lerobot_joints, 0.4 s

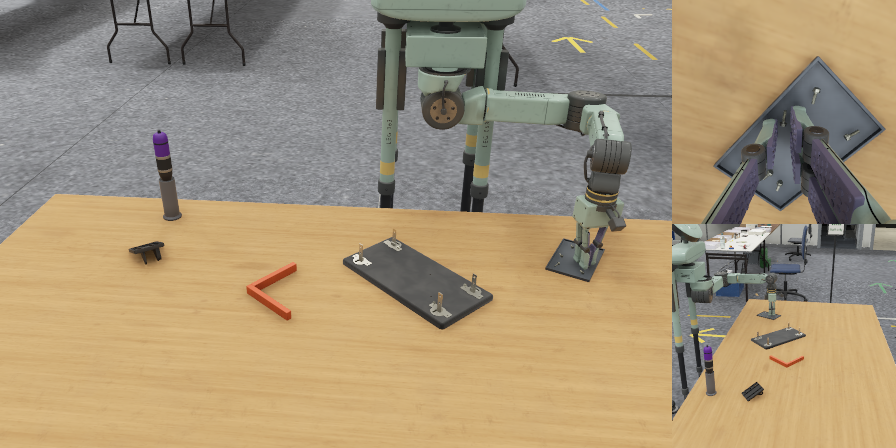R joints -92 89 85 103 -91 -94 152, 610 321 21, 0 -1 -100, 28 -96 1, 12. Torso joints 581. Base. Camera 1841 -113 788, -86 -9 -50, -10 99 -1
{"j1.pos": -91.7, "j2.pos": 89.2, "j3.pos": 85.5, "j4.pos": 103.4, "j5.pos": -90.6, "j6.pos": -94.3, "j7.pos": 151.8, "grip.pos": 10, "t1.pos": 581.3, "forward.pos": 0.0, "left.pos": 0.0, "turn_left.pos": 0.0}

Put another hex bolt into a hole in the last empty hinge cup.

{"j1.pos": -91.7, "j2.pos": 89.3, "j3.pos": 85.5, "j4.pos": 103.5, "j5.pos": -90.5, "j6.pos": -94.4, "j7.pos": 152.0, "grip.pos": 0, "t1.pos": 581.3, "forward.pos": 0.0, "left.pos": -0.1, "turn_left.pos": 0.0}
